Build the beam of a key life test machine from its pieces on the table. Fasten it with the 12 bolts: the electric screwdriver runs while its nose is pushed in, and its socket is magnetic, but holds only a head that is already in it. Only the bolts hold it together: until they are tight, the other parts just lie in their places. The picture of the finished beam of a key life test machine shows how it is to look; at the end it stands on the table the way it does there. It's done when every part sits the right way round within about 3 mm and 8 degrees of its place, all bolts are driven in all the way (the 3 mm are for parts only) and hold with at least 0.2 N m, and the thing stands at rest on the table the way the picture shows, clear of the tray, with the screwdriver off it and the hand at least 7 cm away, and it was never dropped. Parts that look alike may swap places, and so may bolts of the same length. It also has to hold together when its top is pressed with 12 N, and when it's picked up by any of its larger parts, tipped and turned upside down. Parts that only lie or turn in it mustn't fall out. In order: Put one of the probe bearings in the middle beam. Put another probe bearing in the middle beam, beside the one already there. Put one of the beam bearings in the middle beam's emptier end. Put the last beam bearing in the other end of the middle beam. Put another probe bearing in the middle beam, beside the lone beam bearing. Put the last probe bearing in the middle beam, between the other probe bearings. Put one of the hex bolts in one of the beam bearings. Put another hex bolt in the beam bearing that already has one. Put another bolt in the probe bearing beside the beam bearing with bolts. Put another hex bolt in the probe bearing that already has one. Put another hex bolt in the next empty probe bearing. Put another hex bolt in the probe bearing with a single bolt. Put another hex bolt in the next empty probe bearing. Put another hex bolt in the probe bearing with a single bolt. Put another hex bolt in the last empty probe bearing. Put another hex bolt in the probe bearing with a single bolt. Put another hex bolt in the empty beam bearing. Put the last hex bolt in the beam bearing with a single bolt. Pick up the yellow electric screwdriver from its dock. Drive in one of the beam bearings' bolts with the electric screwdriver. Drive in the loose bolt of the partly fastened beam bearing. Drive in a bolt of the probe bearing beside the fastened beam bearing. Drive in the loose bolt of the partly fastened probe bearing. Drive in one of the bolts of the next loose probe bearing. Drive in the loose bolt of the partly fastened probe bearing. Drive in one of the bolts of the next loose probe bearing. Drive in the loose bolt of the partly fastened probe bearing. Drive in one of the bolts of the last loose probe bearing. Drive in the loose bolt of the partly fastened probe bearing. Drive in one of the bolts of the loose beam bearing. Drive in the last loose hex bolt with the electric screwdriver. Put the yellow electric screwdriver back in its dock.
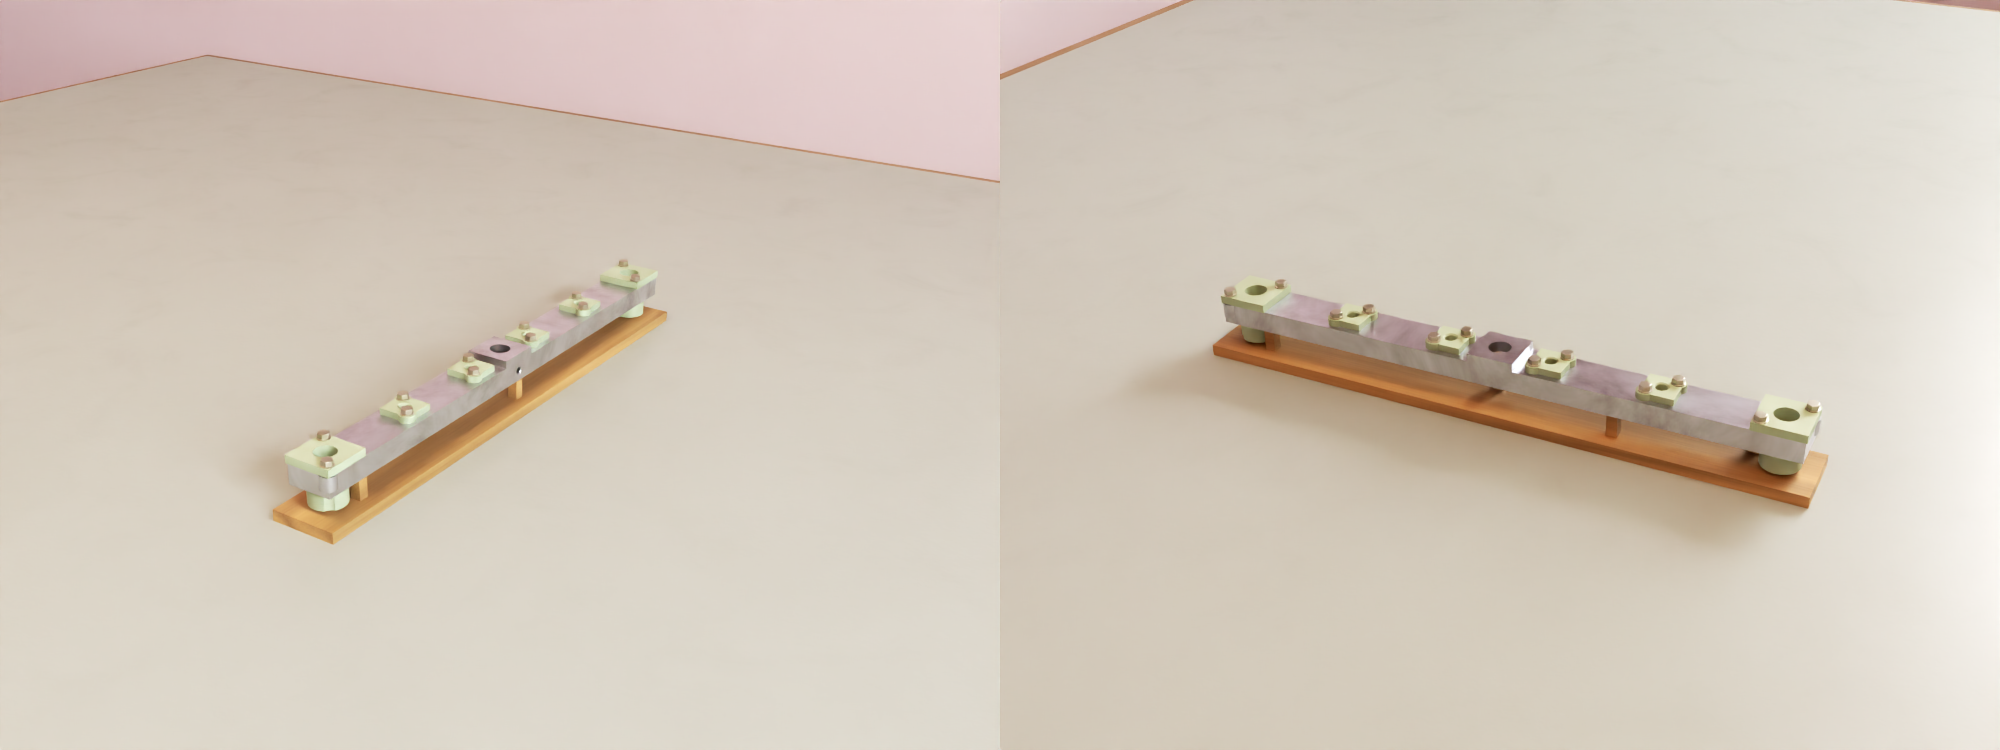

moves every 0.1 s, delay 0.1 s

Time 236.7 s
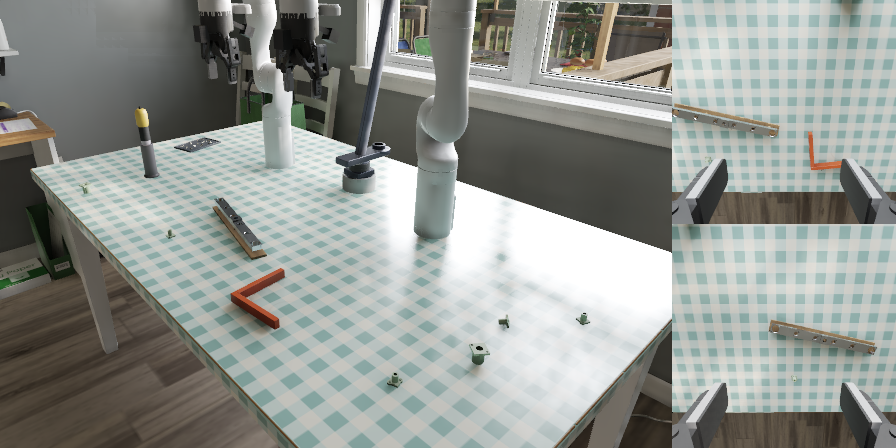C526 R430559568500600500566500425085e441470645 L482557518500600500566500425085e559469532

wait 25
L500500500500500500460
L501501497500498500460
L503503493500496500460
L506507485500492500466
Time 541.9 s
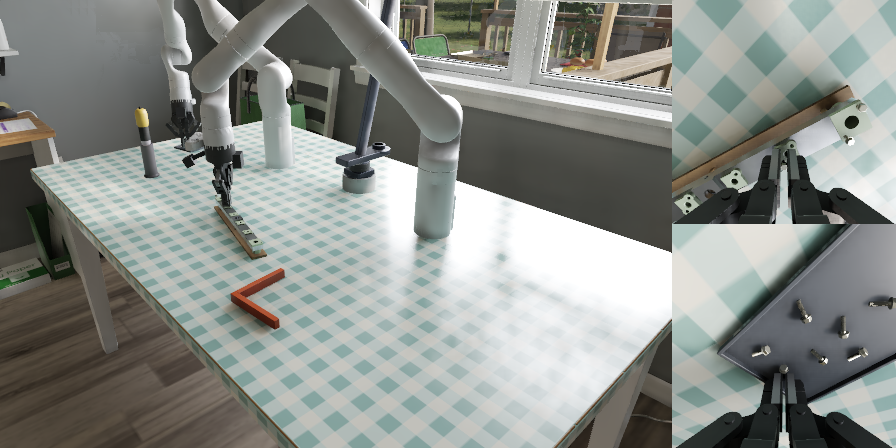C526 R361640701505595468598501518002e375504679 L429633554502600501504499600005e486500549

hold
hold
hold
hold
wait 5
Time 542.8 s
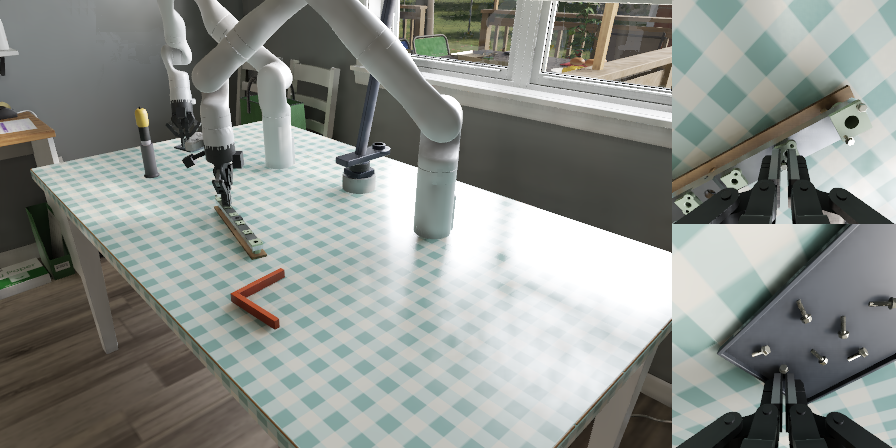C526 R361640701505595468598501518002e375504679 L429633554502600501504499600005e486500549

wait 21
L500502500500500500514
L500502500500500500509
hold
L501502500
R501502500 L500499500
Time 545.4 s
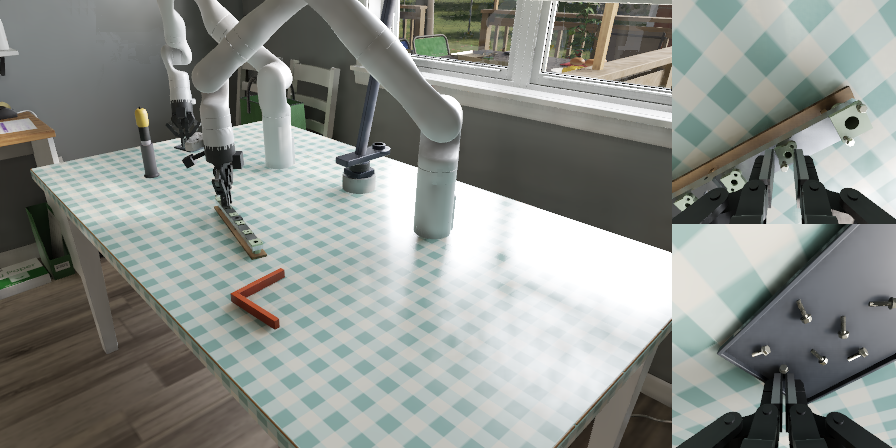C526 R361640701505595468598501518002e375504679 L429634554502600501504499600015e485501549

R501499500 L500496500
R501495500500498500500 L499494500500499500500
R501487499500495502500 L499490500502497501500
R500479498501491503500 L499486501503494501500
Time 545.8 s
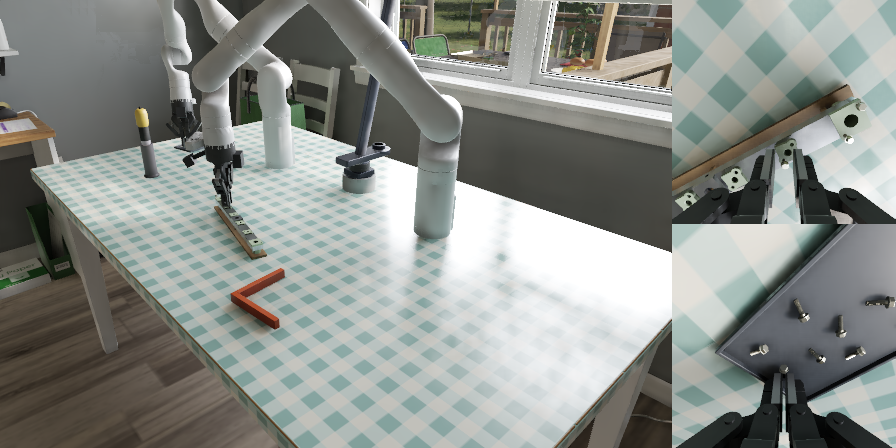C526 R361639701506595468598501520002e377502679 L429632554502600501503499600015e487499548

R502471495501485504500 L498483501505490501500
R503467493501480505500 L498483502508487500500
R503465490502476506500 L496482502510483500500
R504466485502474506500 L495484504512480500500
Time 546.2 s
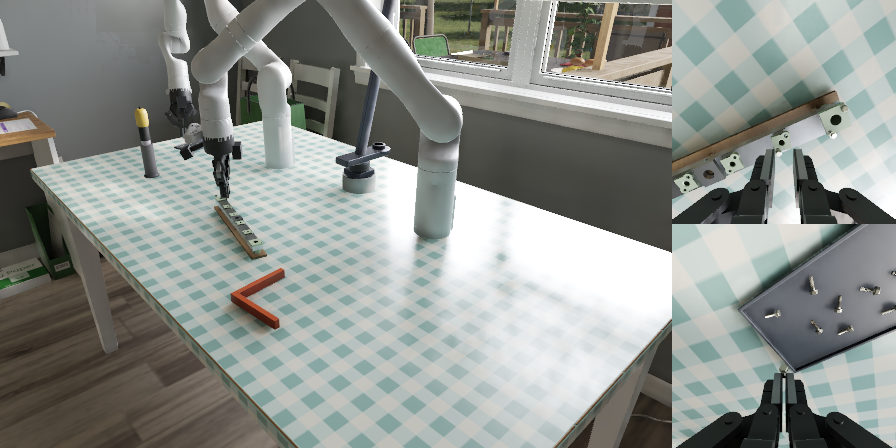C526 R362627698506596471590507543002e386492673 L428625554499599510487490599015e490495543

R506466480502473506500 L493485505513479500500
R508469476502473506500 L492486504513479499500
R508472473501472506500 L491486506514480498500
R509475471501472505500 L491486506514480497500
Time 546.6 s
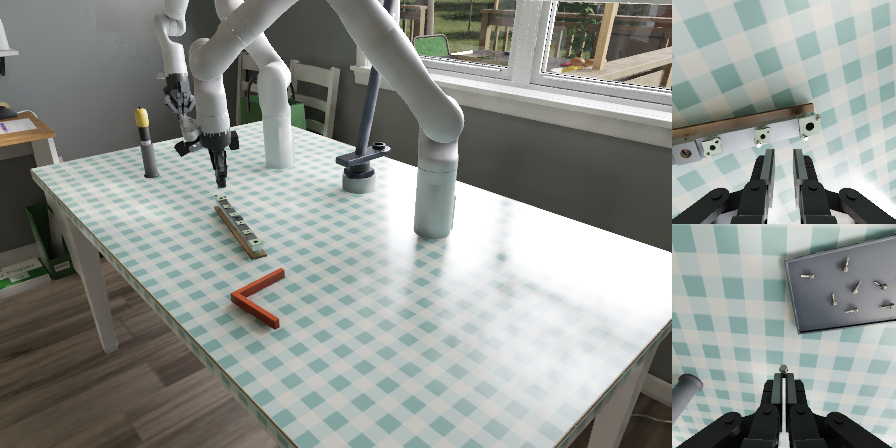C526 R365613690507597477565513575002e401481665 L425619557494596527458473587015e492493536

R510478469501473505500 L490486506514480496500
R512480467502473504500 L490487508515480496500
R513483466502472504500 L489489507515481495500
R512485465501472504500 L490489507515481494500
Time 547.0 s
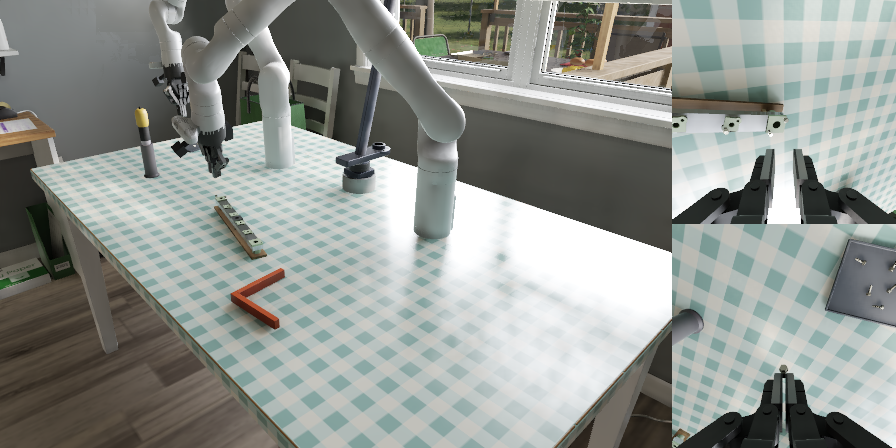C526 R369604676508598482529515595002e417474659 L421613560489589544434460564015e492494529

R512488465501473503500 L489489509515482493500
R512489464501472503500 L489490508515482492500
R512490463501472503500 L489491508516483491500
R512491463501472502500 L489490509517484491500
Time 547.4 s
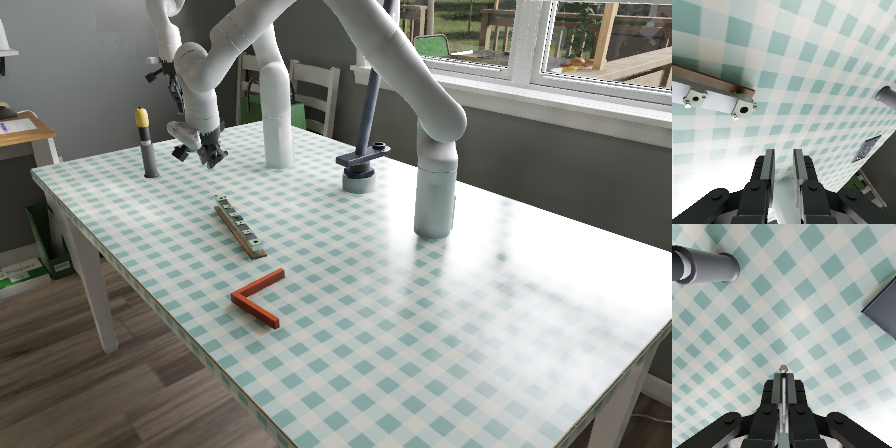C526 R375598661509599488487513598002e429471656 L416608564484580559416458534015e489496523

R511493462501472501500 L489492509516484490500
R511494462501473501500 L489493509516485489500
R512495462500473501500 L488491510517486489500
R513496463500472501500 L488492509517486489500
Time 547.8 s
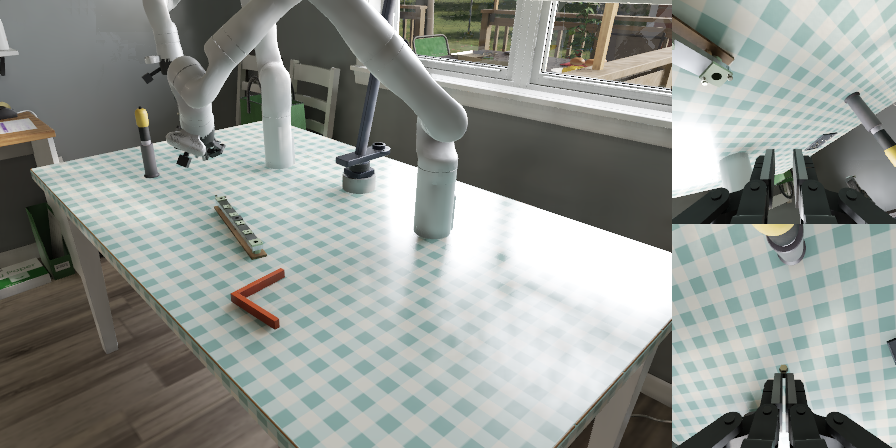C526 R379595645511599494449511585002e435470655 L411604568481567572405468505015e486501517

R513498464500472501500 L489493511517487488500
R513499464500472500500 L490495512517488487500
R513501463500472500500 L491496513518489487500
R513503462501472499500 L491496513517489487500e488517492
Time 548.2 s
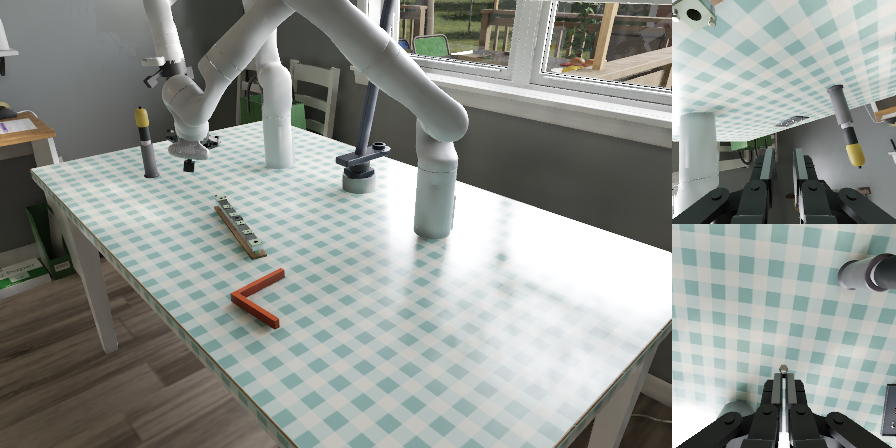C526 R385595630511599499419510557002e436470653 L406601572477552583403488481015e481507512

R512503462501472499500 L491498514516491487500
R511503462500473499500 L492500515514493489500
R512504462500473498500 L494503513510495492500
R512504462500472498500 L495502512507496495500
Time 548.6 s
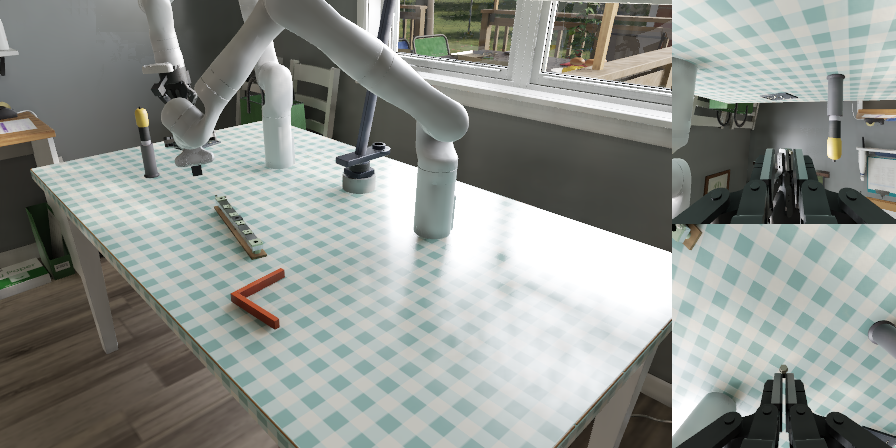C526 R390596614512599505403511520002e431471647 L403601578474537589406511468015e477514510

R512506464500472497500 L497502510504498497500
R511507466500474497500 L499503507502499498500
R510508471500478497500
R508506477500482498500
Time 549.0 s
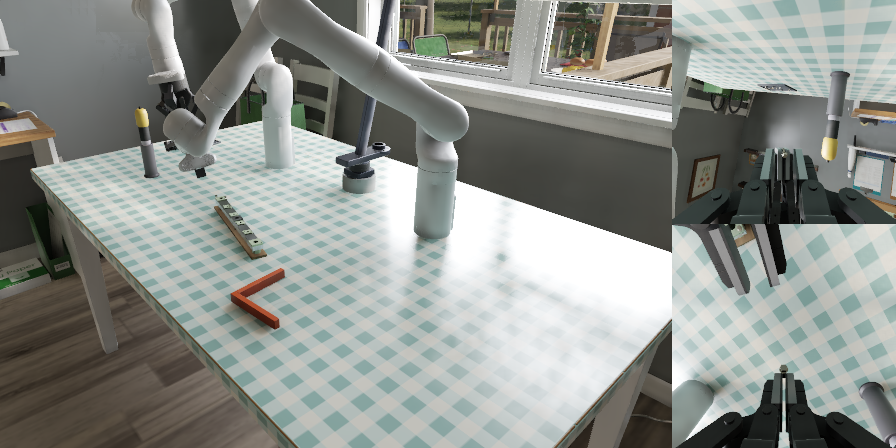C526 R395598599513599510403515481002e424474639 L401601582473534590407516466015e475515511

R504505485500488499500 L500500500
R503502489499493499500
R501501495
hold
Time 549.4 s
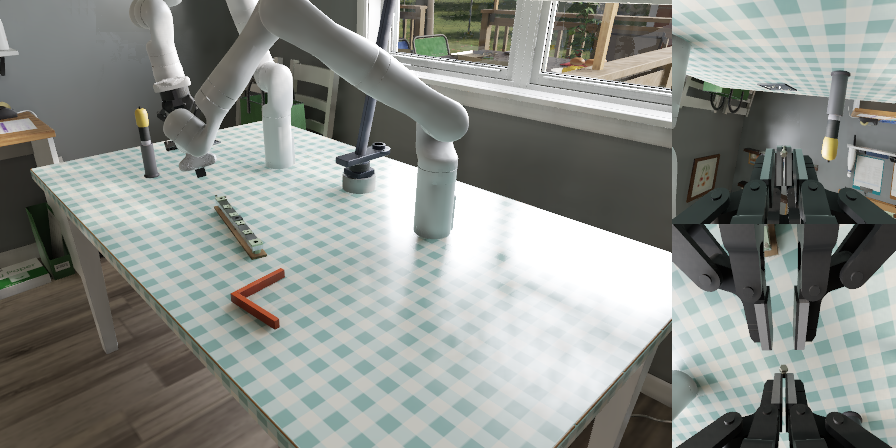C526 R397600592513598512408516466002e422475636 L401601582473534590407516466015e475515511

R500500500500500500500
hold
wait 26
L500500501
L499501503500499499500
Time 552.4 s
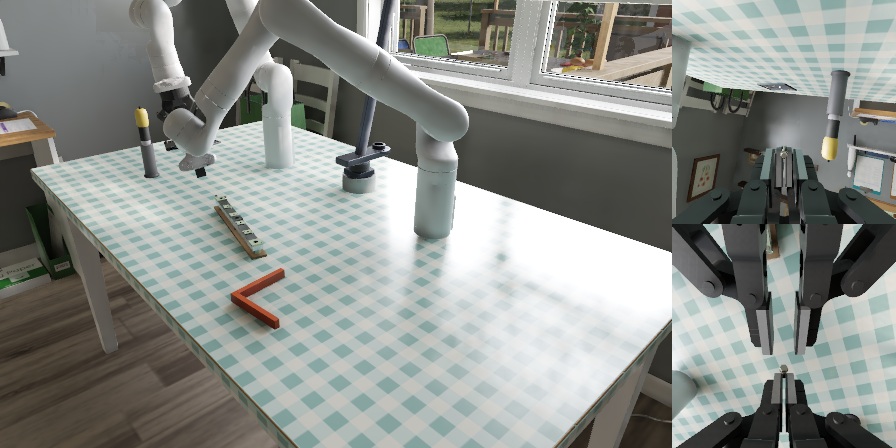C526 R397600592513598512408516466002e422475636 L401601582473534590407516466015e475515511

L499502506501498497500
L498503509501497496500
L497503509
L498502508500499498500
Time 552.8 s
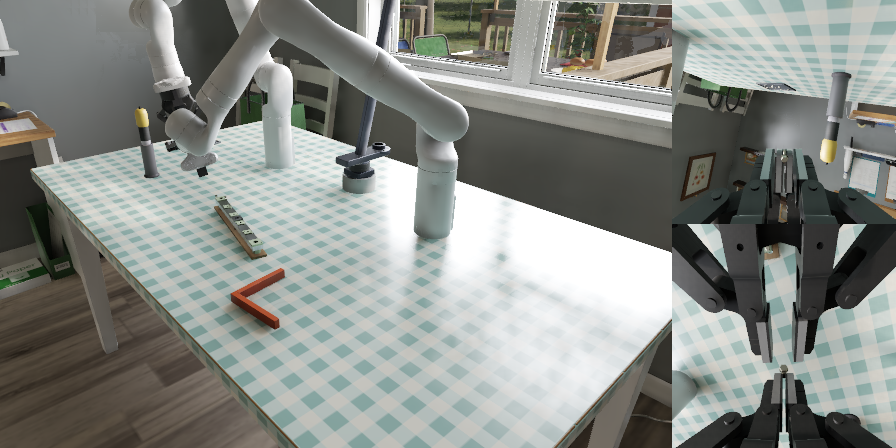C526 R397600592513598512408516466002e422475636 L400602585472534590409520464015e475515513

L498502505500499499500
L499502503
hold
hold
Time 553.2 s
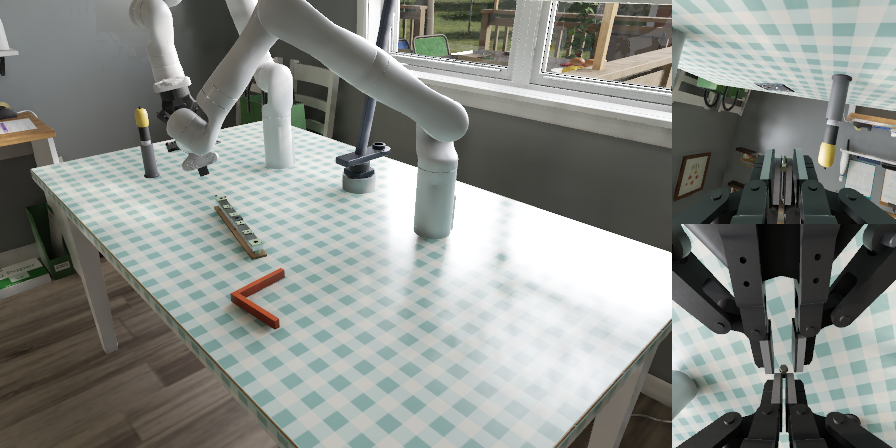C526 R397600592513598512408516466002e422475636 L400603587471534590410521463015e474516513

hold
L500500500500500500485
hold
hold
hold
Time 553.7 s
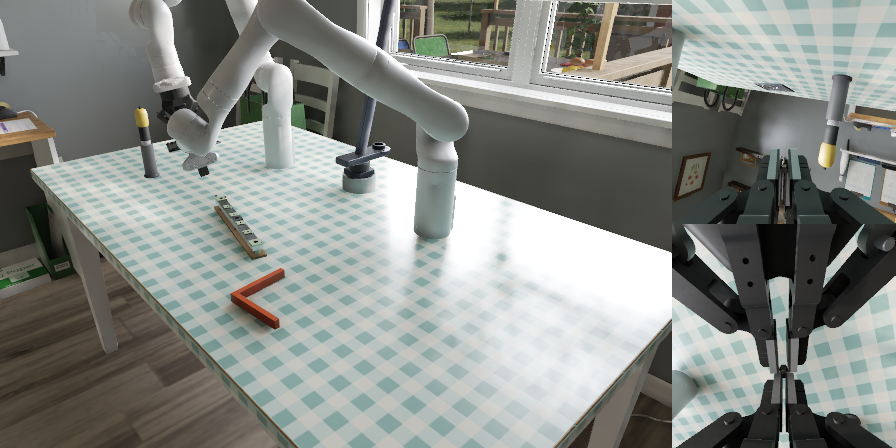C526 R397600592513598512408516466002e422475636 L400603587471534590410521463006e474516513

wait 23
R500500500500500500503
hold
L500499500
R498500503 L501499497
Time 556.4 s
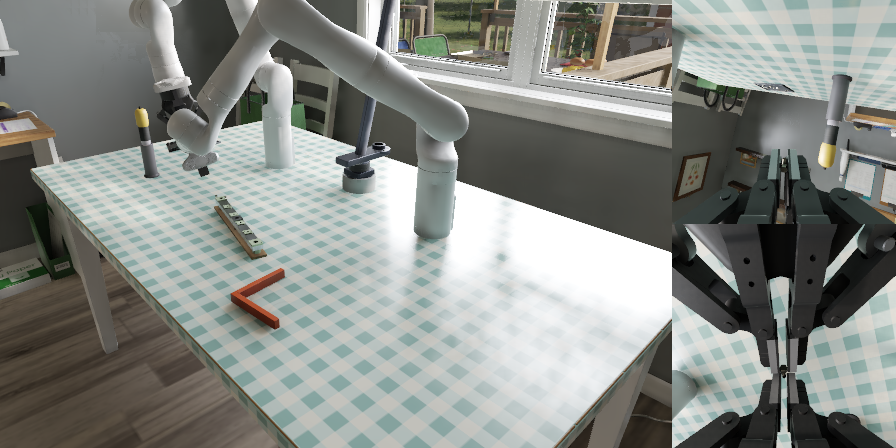C526 R397600592513598512408516466008e422475636 L400603587471534590410521463006e474516513

R496500508 L502498494498500501500
R493499516500499501500 L503498490496501504500
R491498525499498501500 L505497488493503506500
R488497535499498501500 L507498485488505509500
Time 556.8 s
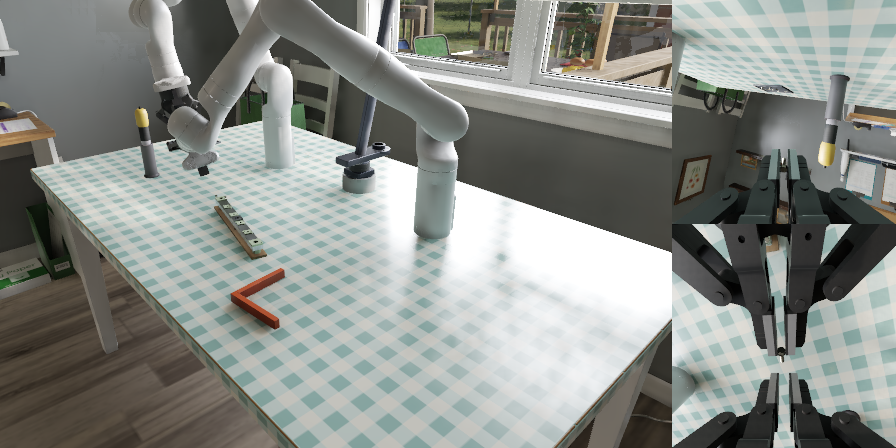C526 R395600597512598512408516464008e424474639 L401602584471536589408516463006e476513513

R486498543499498500500 L508498484485506512500
R485499547498497501500 L509500484482508514500
R485500550498497501500 L511503484480510514500
R486501552498497501500 L512503485479511514500
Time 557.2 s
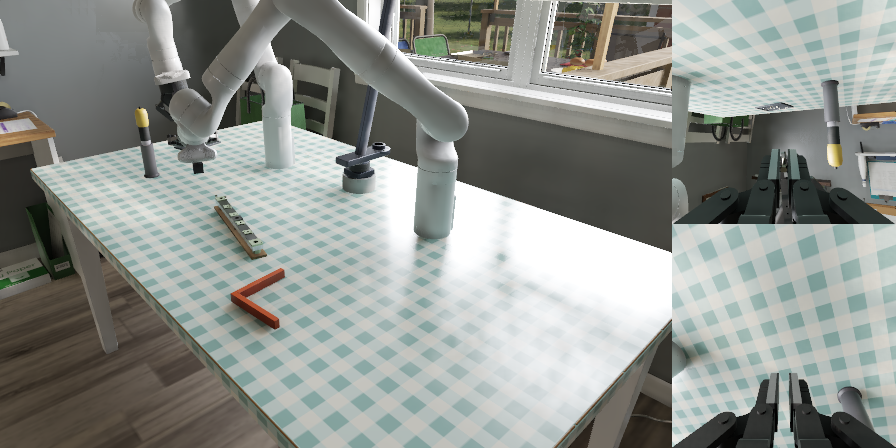C526 R389599615511599510409514460008e428472649 L405602577472551581404492472006e483504516

R486502552499496501500 L512504484479511514500
R486504552499496501500 L512506486479513513500
R485505551499497502500 L512507487479514512500
R485506551499497502500 L513508488479514511500e515484521
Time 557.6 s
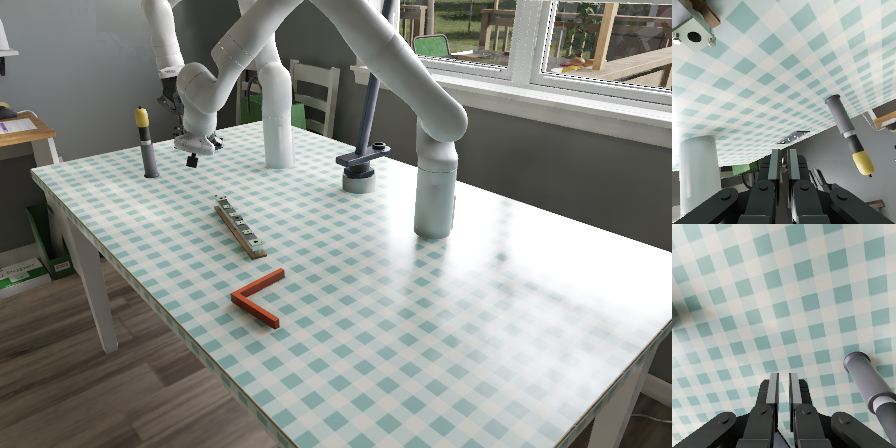C526 R383601637509599508411512455008e431471655 L410604571473568568406467496006e490496522

R486507550499497502500 L514509488480515511500
R486508550499497501500 L513509489480516510500
R488509550499497501500 L513510489480517509500
R487510550499496502500 L512510490480517507500
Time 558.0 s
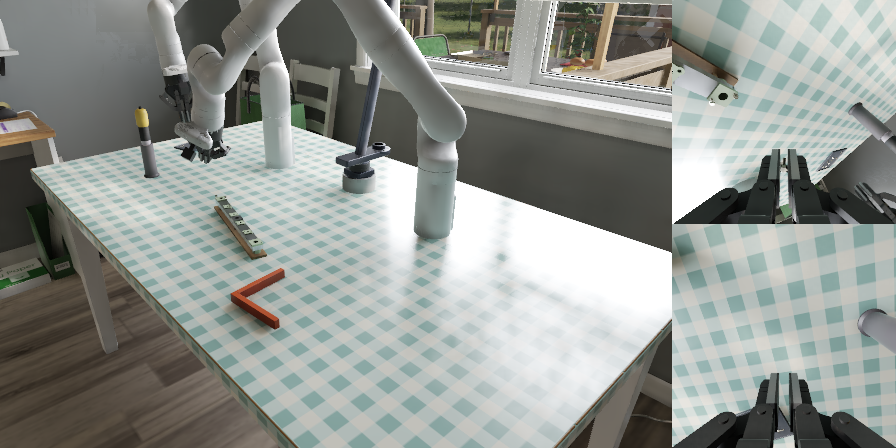C526 R377604659507600506413509451008e429471659 L416608566475581552415456528006e495491530

R487512550499496502500 L512511489480518506500
R486513550499497501500 L512511490480519506500
R486514549499497501500 L513512491480519505500
R486516548499497502500 L512513492481519503500
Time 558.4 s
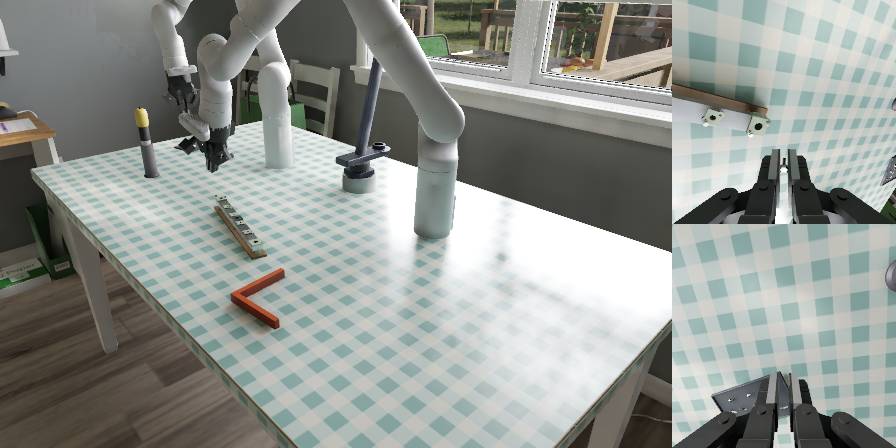C526 R371609680505600504416506446008e420474666 L421613561478592534432461562006e499488537

R488520547499497502500 L511515492481520502500
R488524544499496502500 L510517493481520501500
R490528539499496502500 L508517494482520500500
R492531532499497502500 L507518495483519499500
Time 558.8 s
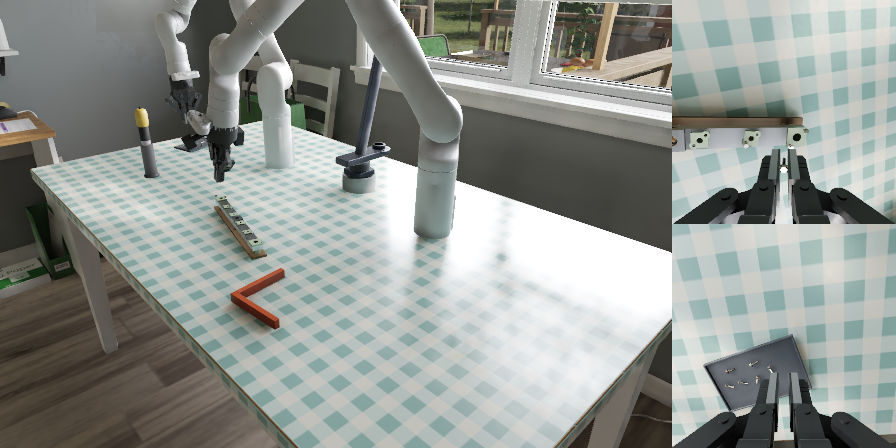C526 R366618699502600502419503442008e409479678 L425619557482597514455479587006e498489547

R494532526499498501500 L505518496485516498500
R497529517500498501500 L504516498489512498500
R498524510 L503513498492509499500
R499516504500499501500e494508515 L501509499496505500500
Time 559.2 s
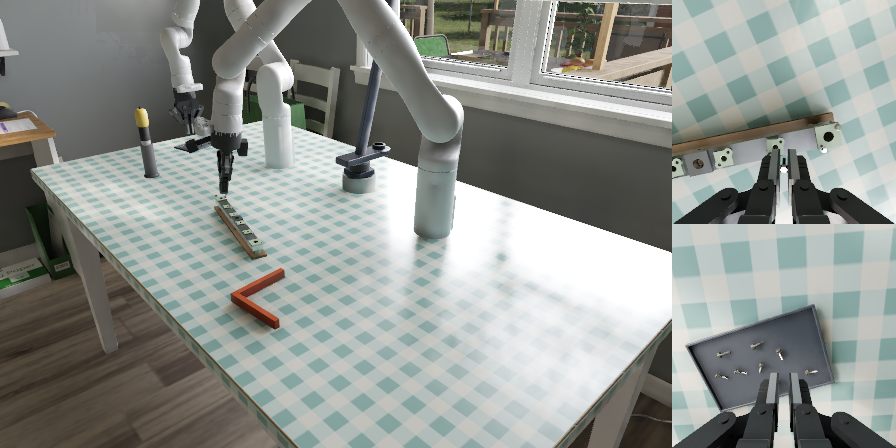C526 R364631709501600501421501439008e401486688 L427626556486599499475498597006e496493555

R500509502 L501507501498502500500
L500503500
R500501499
hold
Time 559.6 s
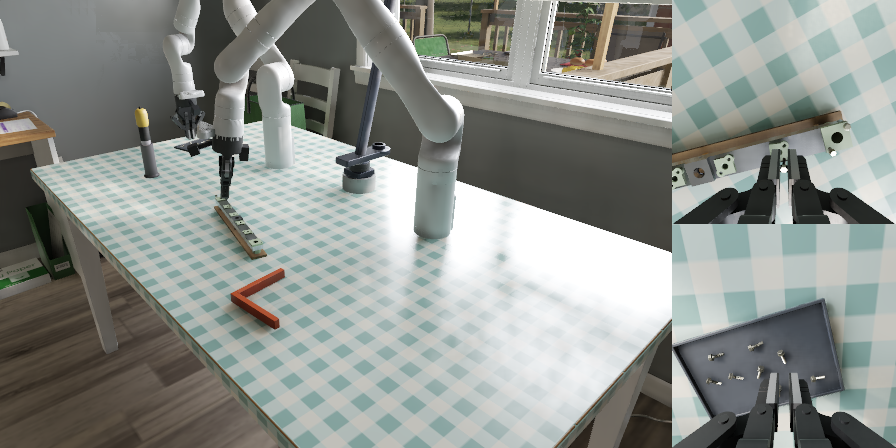C526 R364634710500600501421501438008e400488691 L427628556485599496478501598006e495494556

R500500500
hold
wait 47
R500501500500497500500 L499501500
R500502500500492500500e503501508 L497503500499500502500
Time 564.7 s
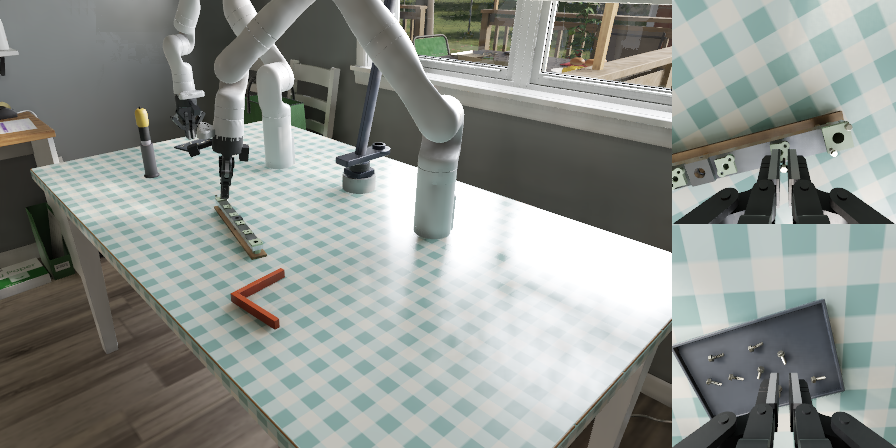C526 R364634710500600501422501437008e400488691 L427628555485599496478500598006e495494556

R500505499500486500500e505503515 L496505500498500504500
R500507498500480500500e506505521 L496506500498500504500
R500509498500480500500e505507522 L497505500498500503500
R500508500500485501500 L499504500499500502500
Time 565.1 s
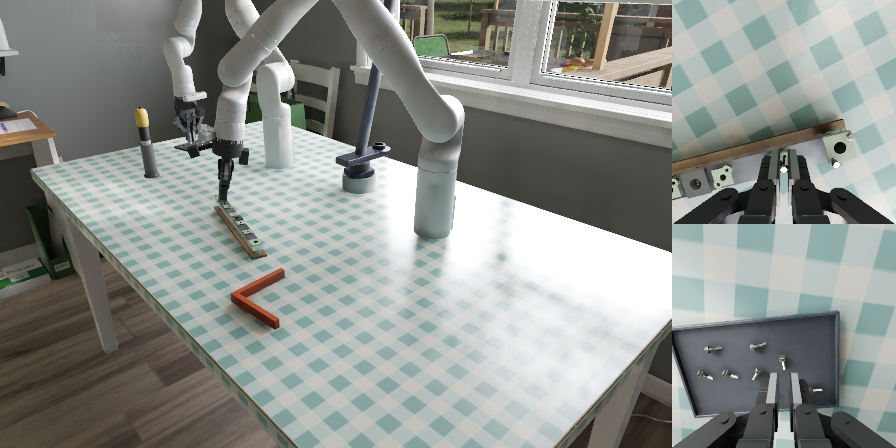C526 R364637710500600501440501420008e402490699 L426631555481598494478502597006e495495559

R500507499500491500500e502506514 L500504500
R500506499 L501503500500500499500
R499506500 L501501501
R500506500e499504507 L502501501501500498500
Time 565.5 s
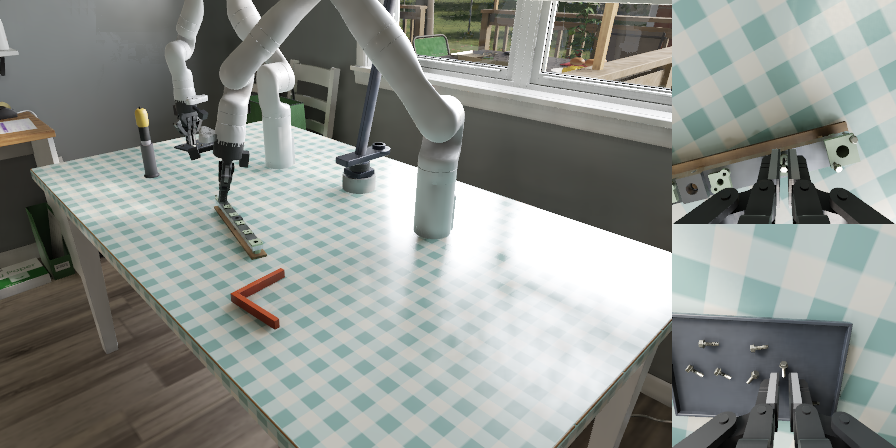C526 R364640709500600501447501415008e402492703 L426632555481598493478502597006e495495560

R500505500 L501501500501500495500
R501503500 L500501500502500492500
R500503500 L498502499503500489500
L497503499503500487500
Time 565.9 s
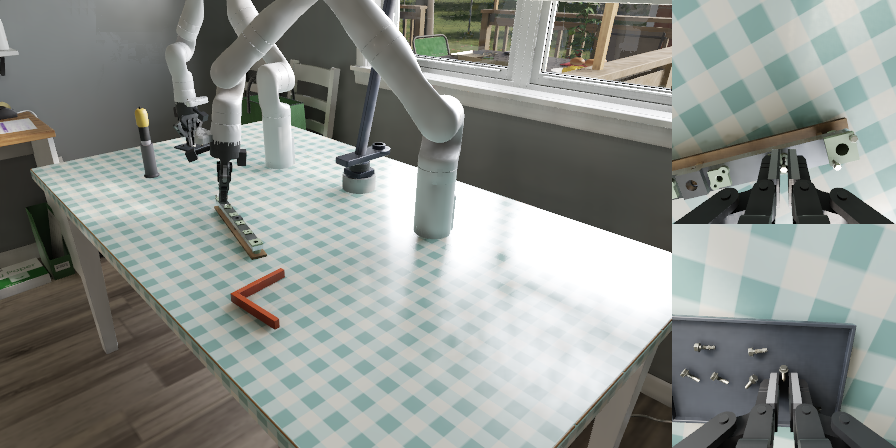C526 R364641709500600501447501415008e402493704 L426632556491600496478502598006e490498557

L497502499503500488500
L498501499502500491500
L498501499502500495500
L499501500501500498500
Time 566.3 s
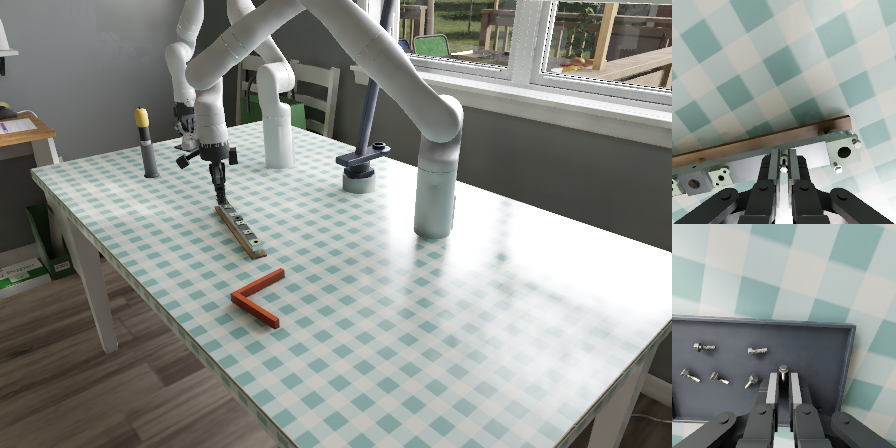C526 R364641709500600501447501415008e402493704 L425632555505600499478502598006e483504554

hold
hold
hold
R501503500500500500495
L500500500
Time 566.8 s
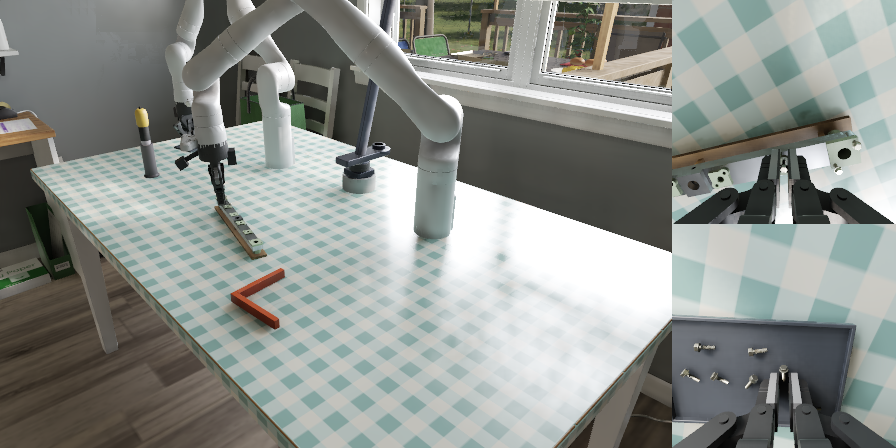C526 R364641709500600501447501415008e402493704 L425633555505600499478502598006e483504554

L500501499
R501503500500500500500 L500502499
L500503500
L500502500
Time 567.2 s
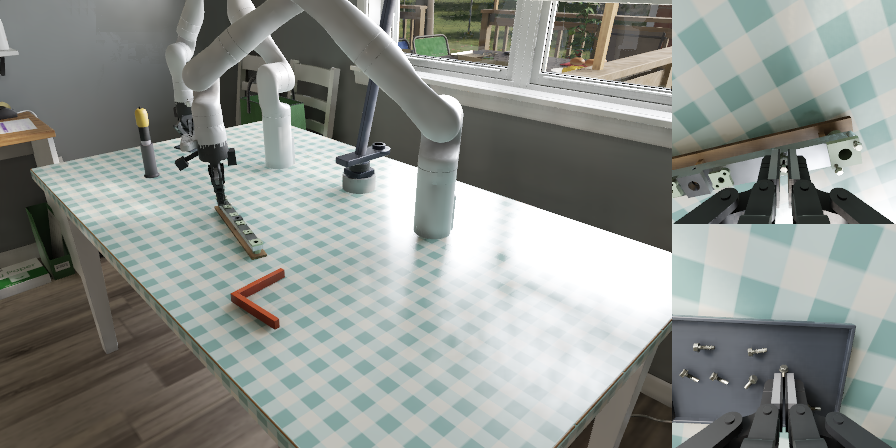C526 R364641709500600501447500415002e403493705 L425633555505600499478502598006e483505553

L500502500
hold
hold
hold
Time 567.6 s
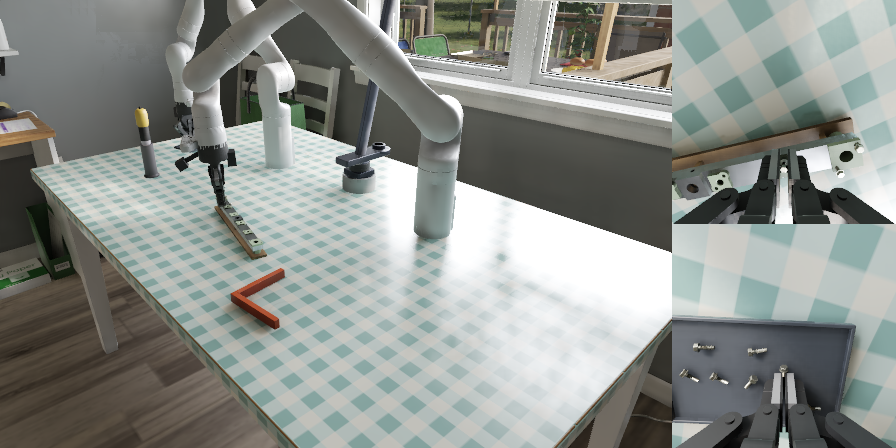C526 R364641709500600501447500415002e402493705 L425634555505600499478502598006e483505553

hold
hold
hold
hold
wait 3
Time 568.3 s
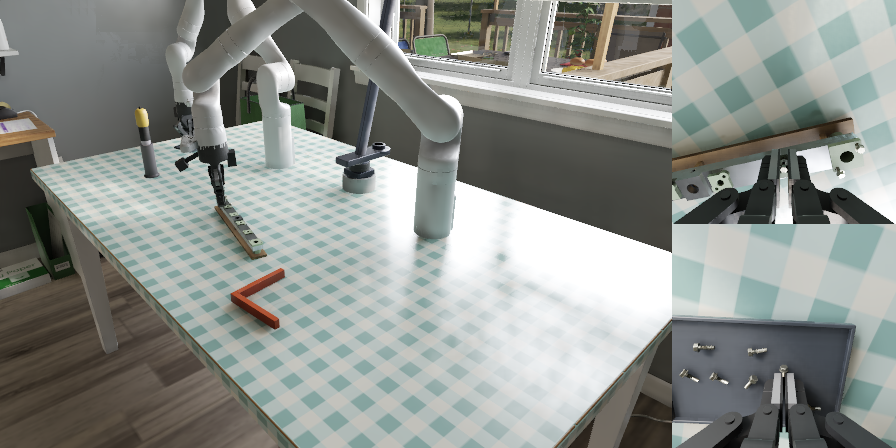C526 R364641709500600501447500415002e403493705 L425634555505600499478502598006e483505553

hold
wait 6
L500501500
hold
hold
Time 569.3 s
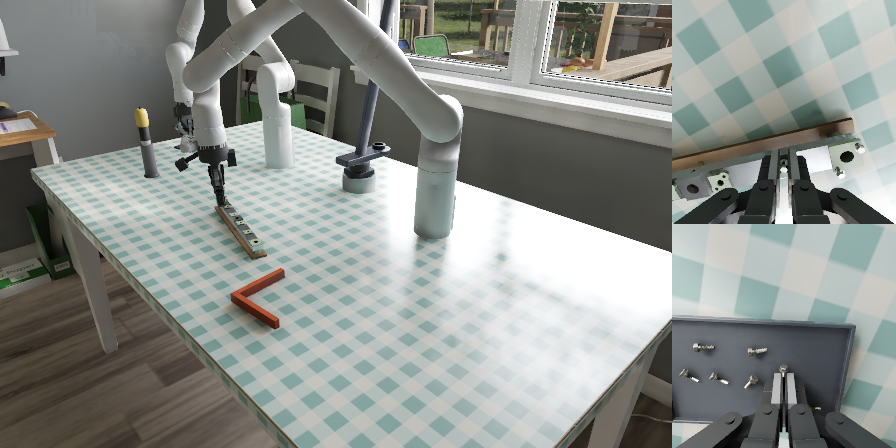C526 R364641709500600501447500415002e403493705 L425634555505600499478502598006e483505553

hold
hold
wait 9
L500501500500500500514
L500501500500500500509
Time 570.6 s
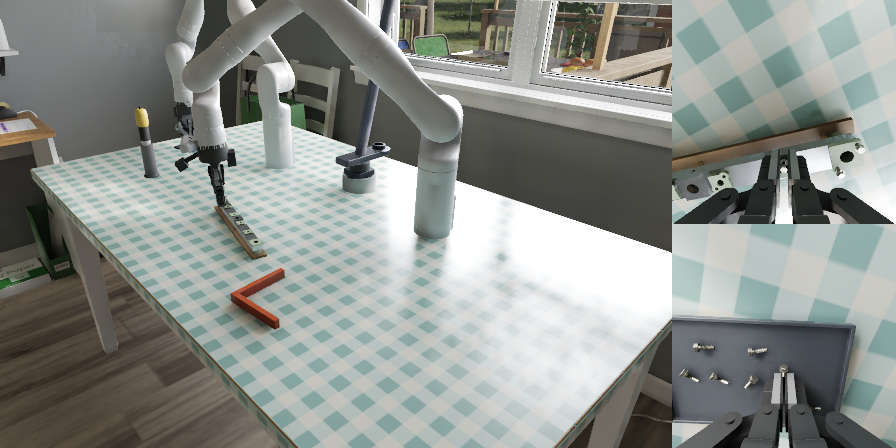C526 R364641709500600501447500415002e403493705 L425634555505600499478502598006e482505553

hold
hold
hold
hold
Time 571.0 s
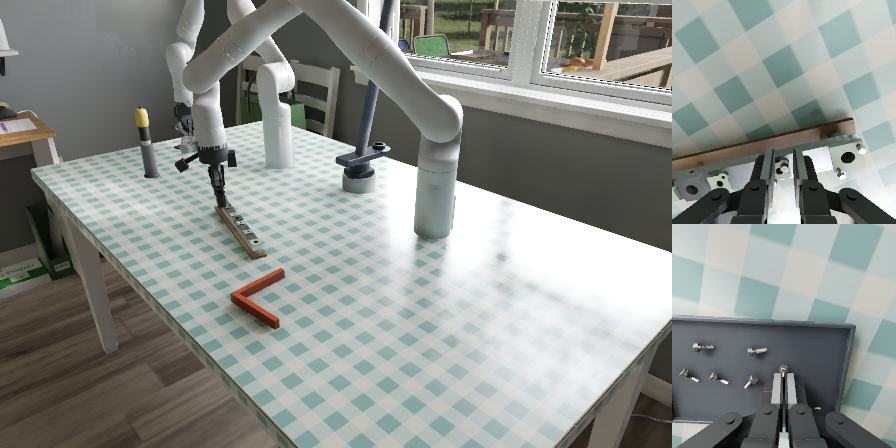C526 R364641709500600501447500415002e403493705 L425634555505600499478502598015e482505553

R501501500 L500498500
R501499500 L500495500e502499504
R501492498500501500500 L499491500501498500500
R501483495500502500500 L498487501502495501500
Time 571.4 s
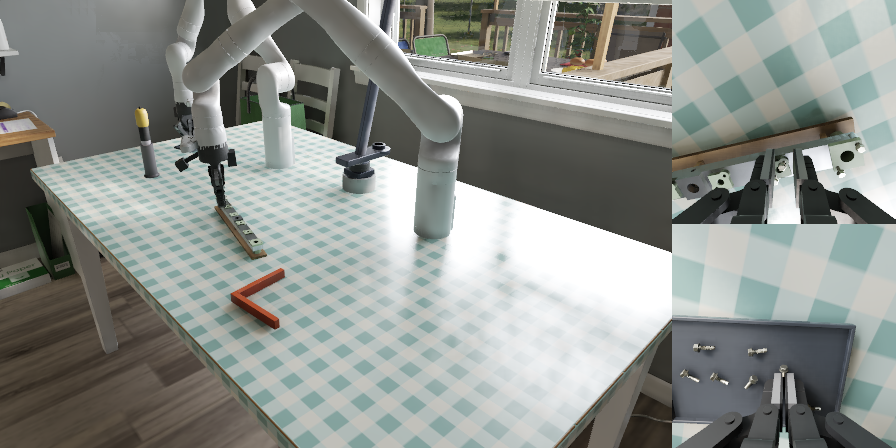C526 R364641709500600501447500415002e403492704 L425633555505600499478502598015e483504554

R502474490499503499500 L498483501504492501500
R506470483498504498500 L499481501507488501500
R507468476498506498500 L497481501510484501500
R508470468498507497500 L495481503512481501500
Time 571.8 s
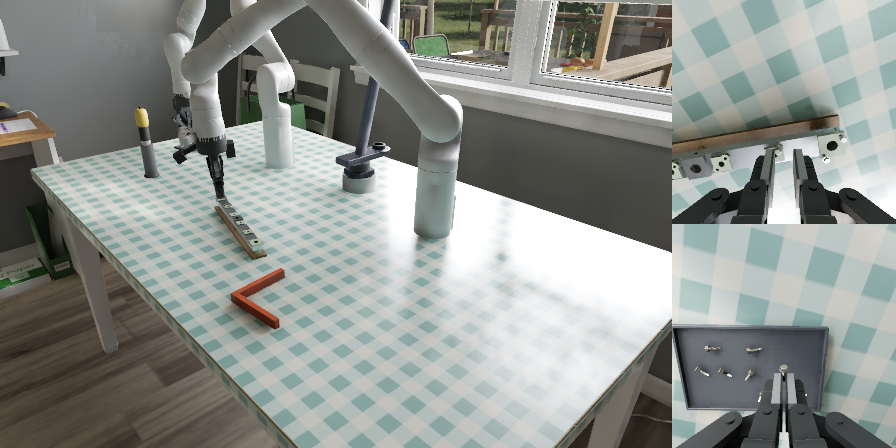C526 R366630704501600500442500418002e411485697 L424625555503600507464494593015e486500549

R510474461498507496500 L494482506513479500500
R512478456498507496500 L493482507513479500500
R513482453498508497500 L493484507514479498500
R513485452498508497500 L491484508515479498500
